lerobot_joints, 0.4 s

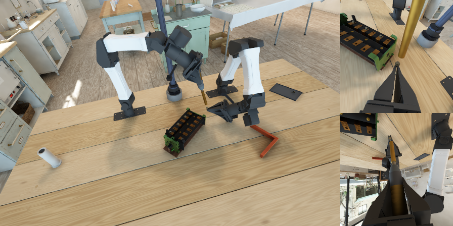R joints 66 -3 93 38 90 0, 232 79 249, 33 72 -61, -91 42 -1, 30. L joints 6 24 119 71 39 50, 258 126 78, -42 -74 -52, -87 49 0, 4. Camera 820 -148 682, -70 9 -70, 23 97 -11
{"right_j1.pos": 65.7, "right_j2.pos": -3.4, "right_j3.pos": 92.6, "right_j4.pos": 38.0, "right_j5.pos": 90.4, "right_j6.pos": -0.1, "right_grip.pos": 39, "left_j1.pos": 5.6, "left_j2.pos": 23.6, "left_j3.pos": 118.6, "left_j4.pos": 71.5, "left_j5.pos": 38.6, "left_j6.pos": 49.7, "left_grip.pos": 5}

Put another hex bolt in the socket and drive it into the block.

{"right_j1.pos": 65.7, "right_j2.pos": -3.4, "right_j3.pos": 92.8, "right_j4.pos": 37.9, "right_j5.pos": 90.4, "right_j6.pos": -0.1, "right_grip.pos": 33, "left_j1.pos": 5.8, "left_j2.pos": 22.9, "left_j3.pos": 118.6, "left_j4.pos": 71.7, "left_j5.pos": 38.5, "left_j6.pos": 50.0, "left_grip.pos": 3}
